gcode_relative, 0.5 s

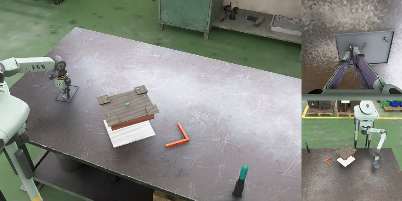R 758 122 20, 0 0 -100, 100 9 0, 6. Base. Camera -465 -984 1448, 66 29 -69, 39 -92 -1

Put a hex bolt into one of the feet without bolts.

G91 G1 X-2.0 Y-10.2 Z28.6 A-0.2 B-1.6 C-1.6 S5.5
